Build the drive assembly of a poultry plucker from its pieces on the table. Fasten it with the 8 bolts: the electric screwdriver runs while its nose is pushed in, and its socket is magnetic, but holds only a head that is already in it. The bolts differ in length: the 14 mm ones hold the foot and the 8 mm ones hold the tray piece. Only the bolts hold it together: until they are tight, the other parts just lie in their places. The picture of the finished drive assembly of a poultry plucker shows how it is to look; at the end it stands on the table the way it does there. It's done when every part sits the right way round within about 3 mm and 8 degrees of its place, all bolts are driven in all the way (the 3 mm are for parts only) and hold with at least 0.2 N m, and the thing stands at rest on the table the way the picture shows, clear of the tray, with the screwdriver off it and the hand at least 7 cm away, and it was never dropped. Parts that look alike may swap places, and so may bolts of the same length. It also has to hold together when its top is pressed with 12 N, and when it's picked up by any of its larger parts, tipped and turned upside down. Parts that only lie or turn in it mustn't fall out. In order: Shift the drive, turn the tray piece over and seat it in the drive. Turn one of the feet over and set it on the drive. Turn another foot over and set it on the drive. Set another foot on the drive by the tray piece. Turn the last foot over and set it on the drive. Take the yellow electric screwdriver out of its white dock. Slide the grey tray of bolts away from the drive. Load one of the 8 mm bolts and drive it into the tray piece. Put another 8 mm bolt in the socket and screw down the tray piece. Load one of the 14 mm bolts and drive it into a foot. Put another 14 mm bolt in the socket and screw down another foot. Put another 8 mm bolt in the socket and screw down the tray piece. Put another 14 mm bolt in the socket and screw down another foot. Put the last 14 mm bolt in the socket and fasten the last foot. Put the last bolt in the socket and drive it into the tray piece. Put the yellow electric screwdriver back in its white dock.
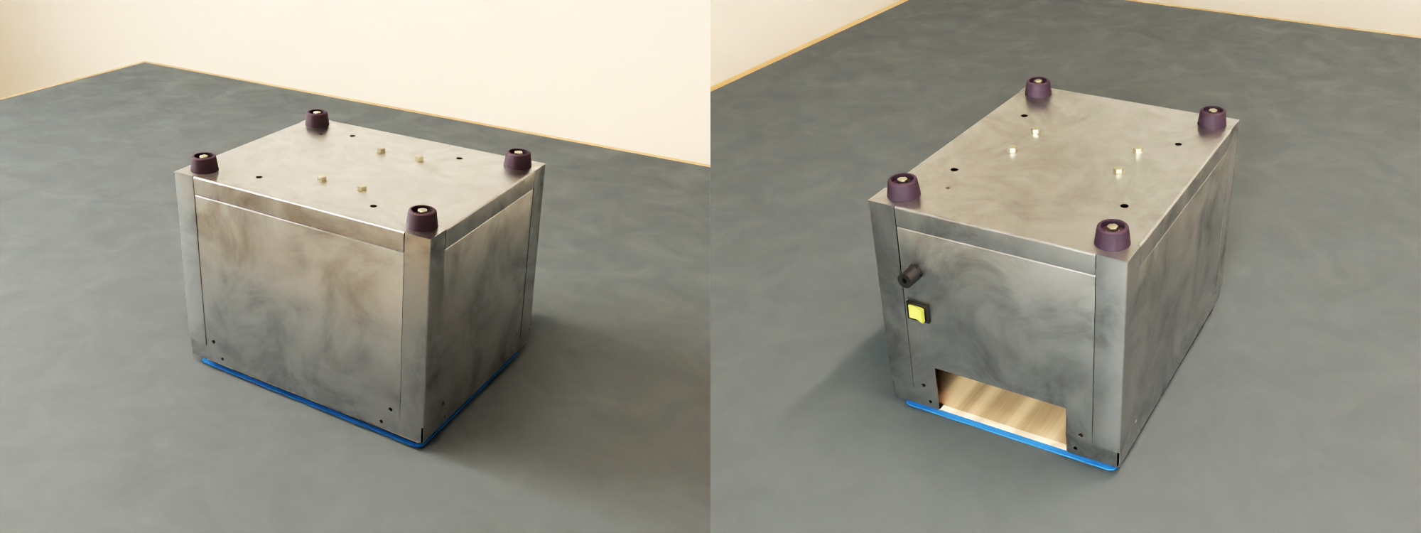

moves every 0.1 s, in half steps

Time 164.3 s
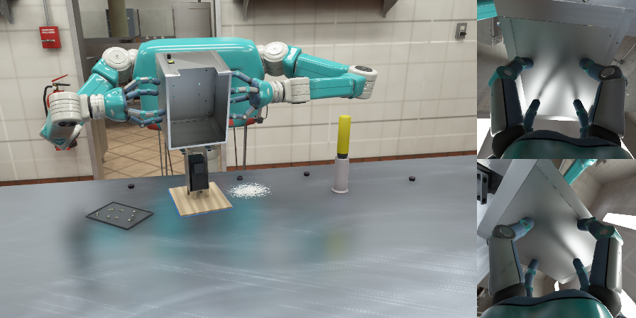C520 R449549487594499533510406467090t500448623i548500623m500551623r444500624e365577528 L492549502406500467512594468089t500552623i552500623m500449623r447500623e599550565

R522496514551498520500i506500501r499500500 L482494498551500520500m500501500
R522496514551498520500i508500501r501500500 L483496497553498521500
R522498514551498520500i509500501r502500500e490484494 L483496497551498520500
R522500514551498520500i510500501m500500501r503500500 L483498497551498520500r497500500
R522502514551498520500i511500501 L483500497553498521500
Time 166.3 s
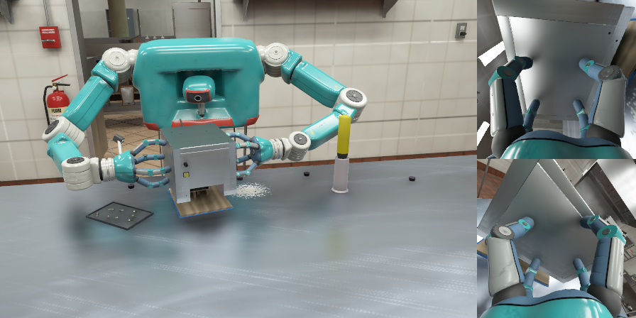C520 R450591486595500533533501405091t500448623i553500623m500552623r450500623e365582532 L493591501406500466474564572090t500552623i554500623m500448623r448500623e593570568

R522534514m500499500 L479538496i495500501
R522522514t500499501 L479526496i494500501r504500501
R524510515i508500500r506500501 L479512499
R524502515r505500501 L479502499i493500501
hold
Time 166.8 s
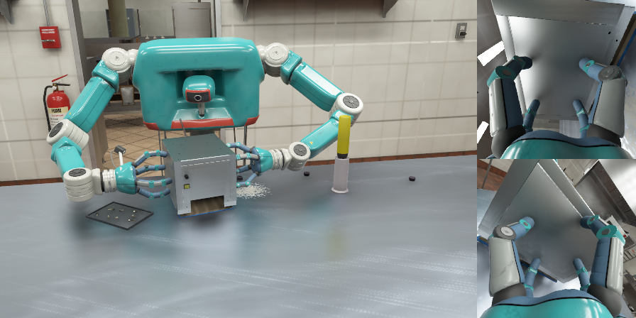C520 R450598486594501533533501406090t500449624i553500623m500552623r450500623e367584533 L493598501406500466474564572090t500552623i554500623m500448623r448500623e591575569

Rt500499500i507500500 Li492500501r504500501
Rr504500501 Lm500500501
Li492500502
Li491500502r505500501
Ri506500500
Rt500499499r503500501
hold
Li490500502
Ri506500500r503500501
Rt500501500i505500500 Lm500501500r506500501
Rm500499500r502500501 Li489500501
Ri505500501
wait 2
Li489500502
Lr508500501
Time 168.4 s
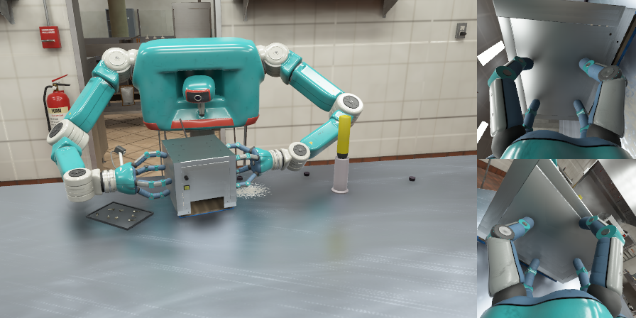C520 R450598486595501532532501405090t500448623i551500623m500551623r447500623e367584533 L493598501406500466474564572090t500552623i552500623m500449623r447500623e591575569

Ri507500501
Rr504500501 Lr508500500
Lr509500500
hold
Rm500501500
Ri508500501r505500501 Lm500499500
Li490500501
hold
Lr506500501
hold
Ri508500500
Lr505500501
hold
hold
Rr505500501
Ri509500500 Li491500502
Rm500499500 Lr505500501
Li492500502
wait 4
Lr504500501
Li493500502
Lr504500500
Lm500501500
Lr503500500
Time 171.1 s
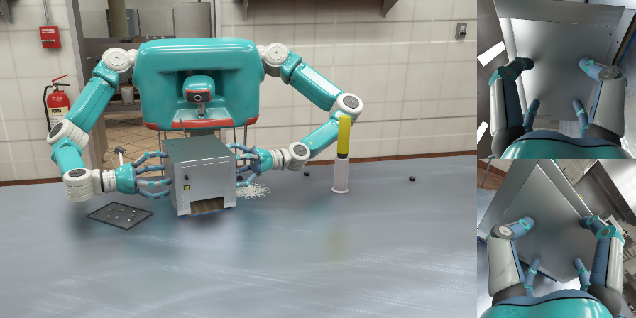C520 R450598486595501532532501405090t500448623i552500623m500552623r448500623e367584533 L493598502406500466474564572090t500552623i551500623m500448623r449500623e591575569

L480492497
R522490518498496496500 L479492499
R521492520 L478494501499498497500
R521492520m500501500 L479494504r502500501
R524492519495496497500r504500502 L480492502499498497500
R523490516 L481492500r501500501
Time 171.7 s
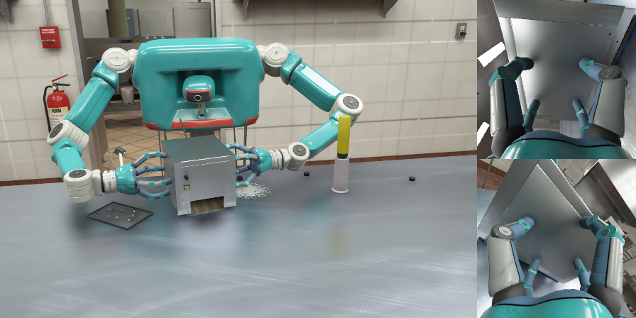C520 R450599487594500533533500406090t500448623i552500623m500551623r448500623e367585534 L493599503406500466474565571090t500552623i552500623m500448623r450500623e591575570

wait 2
Li493500501r501500501
Lr500500501
hold
Rr505500501
Lm500500501
hold
Rm500499500 Li495500501
Ri510500499r505500500 Li495500502
Li496500502m500499500
hold
Lr501500500
Ri510500500
Li497500502
Rr506500501
Rt500500501
